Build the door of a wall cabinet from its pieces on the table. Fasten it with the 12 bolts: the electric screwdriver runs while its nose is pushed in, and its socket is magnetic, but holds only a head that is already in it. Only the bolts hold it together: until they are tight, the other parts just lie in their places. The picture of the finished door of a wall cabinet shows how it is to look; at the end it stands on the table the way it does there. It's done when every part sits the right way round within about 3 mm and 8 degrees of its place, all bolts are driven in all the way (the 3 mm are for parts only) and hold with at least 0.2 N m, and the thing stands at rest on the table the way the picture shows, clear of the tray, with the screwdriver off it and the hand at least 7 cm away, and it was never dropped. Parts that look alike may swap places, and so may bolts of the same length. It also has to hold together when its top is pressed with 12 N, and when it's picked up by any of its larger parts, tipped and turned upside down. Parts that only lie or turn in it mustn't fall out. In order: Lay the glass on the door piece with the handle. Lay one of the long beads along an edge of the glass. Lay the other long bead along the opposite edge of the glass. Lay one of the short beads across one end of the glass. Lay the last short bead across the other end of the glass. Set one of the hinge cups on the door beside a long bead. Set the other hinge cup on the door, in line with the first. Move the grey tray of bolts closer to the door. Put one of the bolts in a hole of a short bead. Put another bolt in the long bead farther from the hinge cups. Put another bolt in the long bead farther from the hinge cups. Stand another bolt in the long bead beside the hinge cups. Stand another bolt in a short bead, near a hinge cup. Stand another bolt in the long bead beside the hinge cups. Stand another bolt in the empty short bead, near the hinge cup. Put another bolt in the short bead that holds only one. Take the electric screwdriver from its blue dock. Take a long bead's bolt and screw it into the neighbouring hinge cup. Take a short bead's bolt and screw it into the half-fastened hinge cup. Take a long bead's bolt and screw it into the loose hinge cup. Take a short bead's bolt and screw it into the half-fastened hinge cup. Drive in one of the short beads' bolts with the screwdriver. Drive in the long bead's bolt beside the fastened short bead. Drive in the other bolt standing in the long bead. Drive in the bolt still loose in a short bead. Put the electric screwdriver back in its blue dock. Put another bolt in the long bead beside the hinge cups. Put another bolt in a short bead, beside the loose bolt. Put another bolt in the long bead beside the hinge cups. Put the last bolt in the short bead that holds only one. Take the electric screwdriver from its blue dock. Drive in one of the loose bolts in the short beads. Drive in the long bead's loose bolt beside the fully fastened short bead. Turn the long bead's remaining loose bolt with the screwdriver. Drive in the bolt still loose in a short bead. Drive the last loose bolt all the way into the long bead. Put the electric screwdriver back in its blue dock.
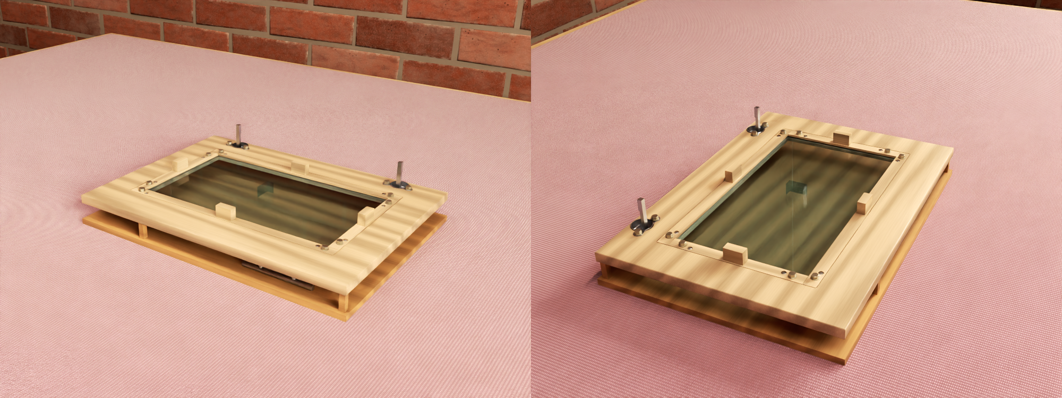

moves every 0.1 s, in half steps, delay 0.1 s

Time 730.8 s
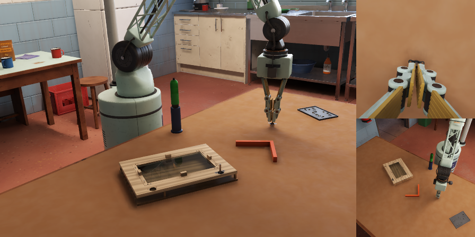C520 R588628593500600500592500461003e533443622

R453470445501490502500
R444480435501488502500
R441484432499488502500
R438484431499488502500
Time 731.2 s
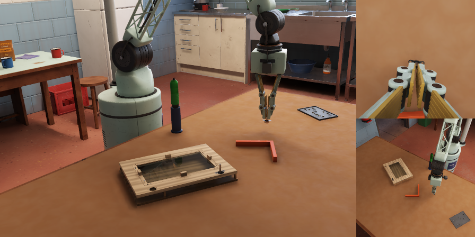C520 R577621581501600501595500468003e521438616

R436486425497488503500
R435484421497488503500
R435484421497488503500
R435486421497488503500
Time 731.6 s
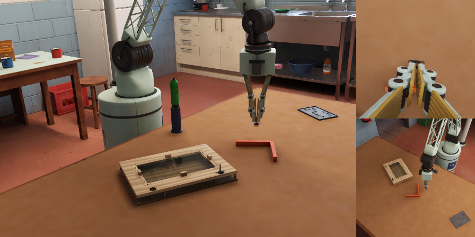C520 R566618567501600501597499476003e513436610

R437488420497488503500
R437488419497486503500
R434488415497486503500
R431488414497486503500
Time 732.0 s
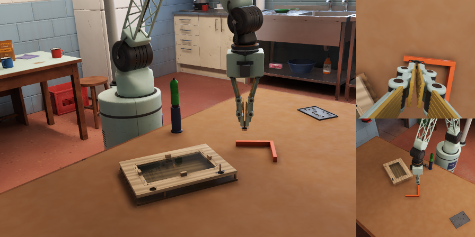C520 R552615550502600501599499486003e504436602

R430492416497488503500
R430496418497488505500
R431498422497486505500
R433496422497486503500
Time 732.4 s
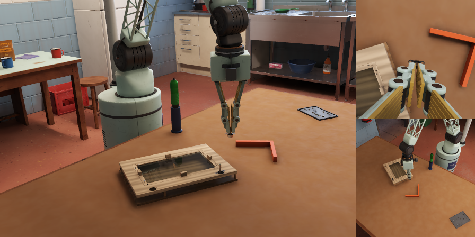C520 R537613532502600502600498496003e495437594

R431492422497486503500
R433490422497488503500
R435494421497488503500
R437500419497486503500
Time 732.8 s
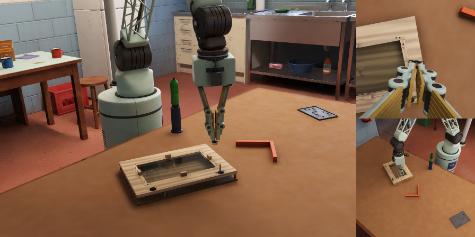C520 R522611516502600502600498506003e486438585

R434502415497486503500
R432502416497486503500
R428504417497486503500
R426508419497488503500
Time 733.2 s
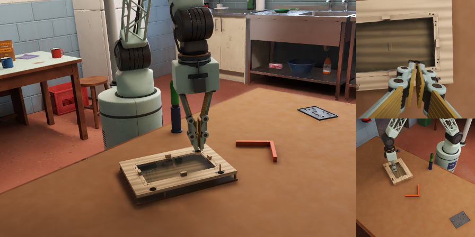C520 R506611496502600502598498518003e477444573

R429508421496488501500
R433510420494486502500
R435510419495486504500
R438512424497488503500
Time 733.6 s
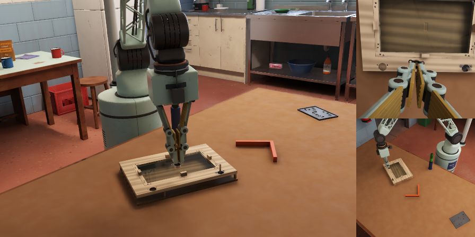C520 R491613479502600502596498528003e469450563

R446510430497488503500
R458510443496490501500
R475510466
R489510484497498503500
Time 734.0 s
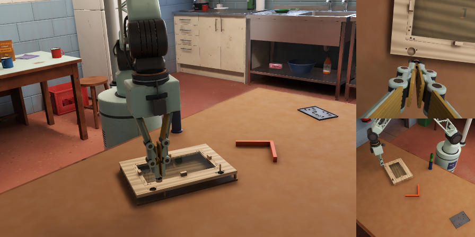C520 R480615466502600502594498535003e464456556

R498504494
hold
hold
hold
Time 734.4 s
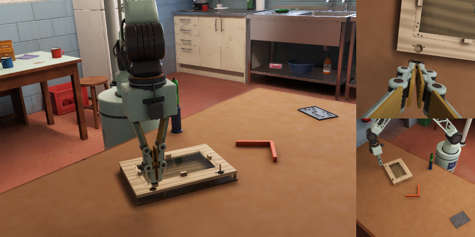C520 R480616465500600501594500535003e465456556

hold
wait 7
R498504509497500505500
R497510520495500512500
R498514530493500519500
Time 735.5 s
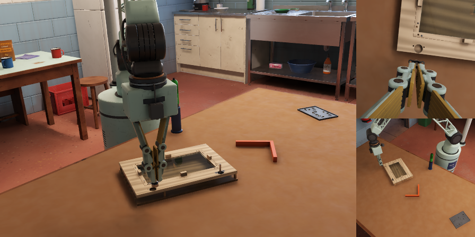C520 R480616466498600500593502535003e466455557

R498516536492500523500
R498518530493500519500
R498518515497500511500
R499516504
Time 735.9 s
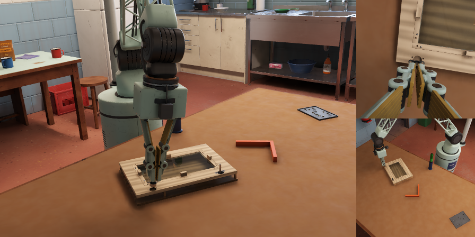C520 R479619472487599494593515535003e471453560

R500512500501500502500
R498508501
R499506502
R501504502
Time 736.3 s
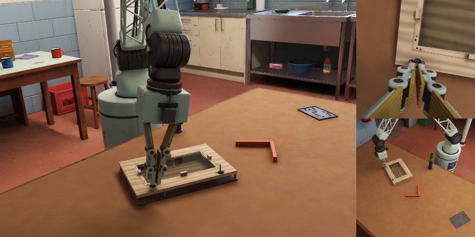C520 R479622472484599494592517535003e473455559

hold
R502500501
R502500501
R502500501501500498500
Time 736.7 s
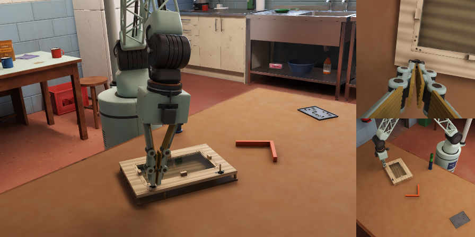C520 R479623473484599494592517535003e473455559

R500502500
R500502500503500495500
R498502501502500493500
R498502501502500493500
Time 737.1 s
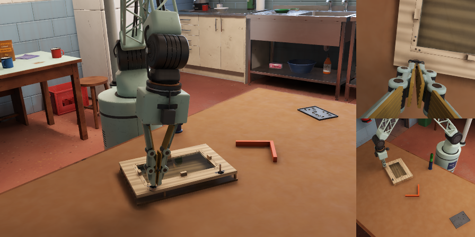C520 R479623473486599495592515535003e472455558

R498502501501500496500
hold
R500502500
hold
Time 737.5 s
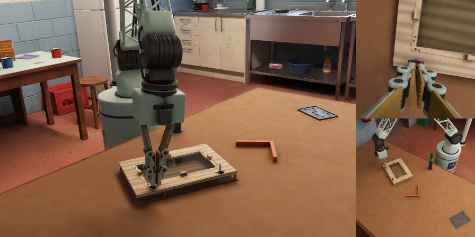C520 R479623473489599496593512535003e470455558

hold
hold
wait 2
R500500500501500498500
R498502499502500493500
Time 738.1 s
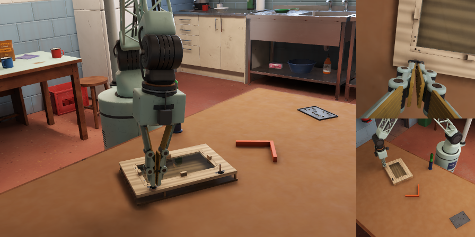C520 R479623473489599496593512535003e470455558

R496502499504500491500
R496504499504500491500
R498504499502500493500
R496504499502500493500
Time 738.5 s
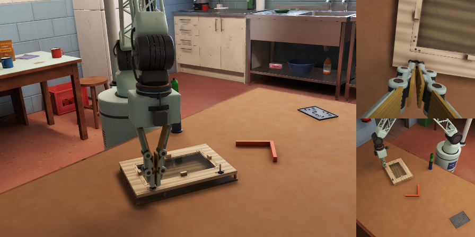C520 R478624472495600499593505536003e466456556

R496502499502500493500
R498502499502500493500
R498502499503500495500
hold
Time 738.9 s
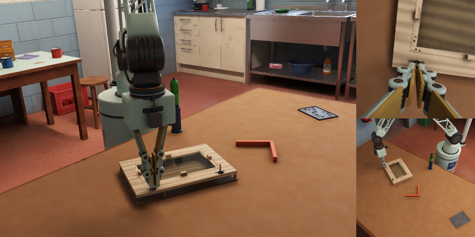C520 R478624472500600500593500536003e464456556

hold
hold
hold
hold
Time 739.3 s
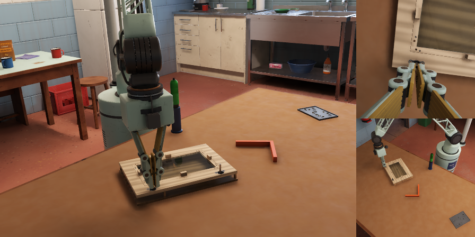C520 R477624472501600501593499536003e464456555

hold
R500500500500500500514
R500500500500500500508
hold
hold
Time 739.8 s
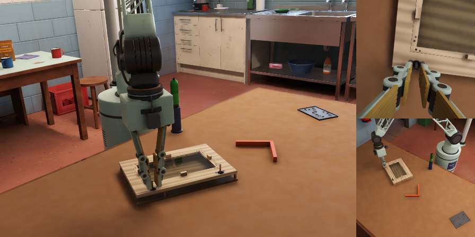C520 R477624472501600501593499536015e464456555

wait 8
R500498500
R500494500
R503484497
R505474494
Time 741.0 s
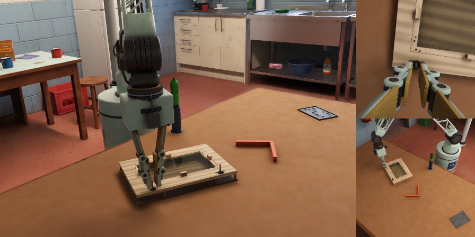C520 R477624472501600501593499536014e464456556

R507468488
R505466482
R506474484
R505482488
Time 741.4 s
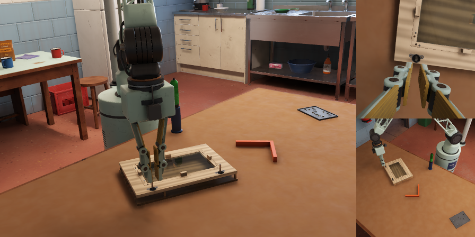C520 R478616469501600501593499536014e464454558

R504492493
hold
hold
hold
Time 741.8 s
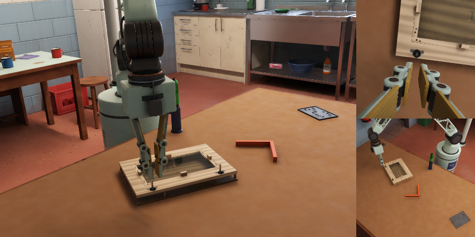C520 R479615468501600501593499536014e464454558

hold
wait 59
R500494500
R501486502500500500540
R509476508500500500540
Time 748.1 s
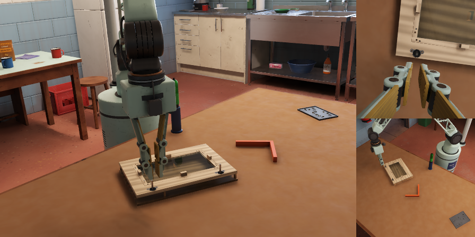C520 R479614468501600501593499536014e464454558

R520470517500500500540
R537476533500500500540
R551488552500500500540
R562500563500500500540
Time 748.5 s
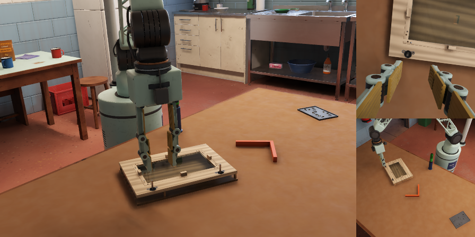C520 R485609473501600500593499536054e466450563

R569502565502500499540
R573506566502500499540
R573508564502500499540
R572504567502500499540
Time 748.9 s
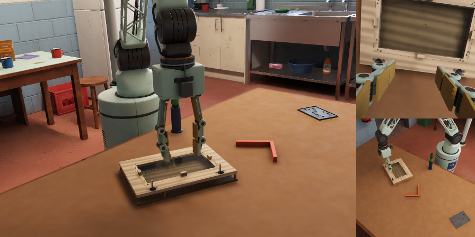C520 R502610489500600499594500535094e476444573

R570506567503500497540
R568506570503502497540
R566504568503502497540
R570504567503500497528
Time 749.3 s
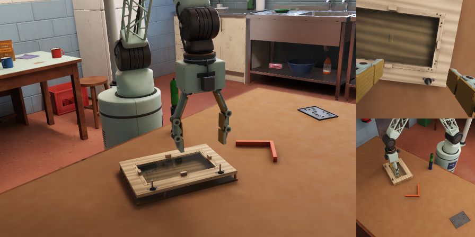C520 R515611502500600499594500534130e482442578

R570504567
R571504565
R568502568502500499500
R568504570
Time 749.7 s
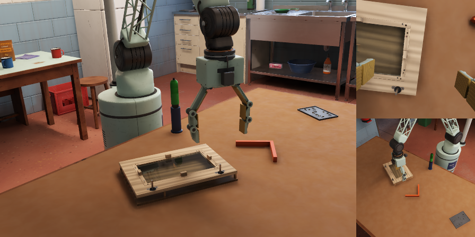C520 R530612516500600499594500535150e490440586

R571506573
R570508567503500497500
R562504563
R561504559
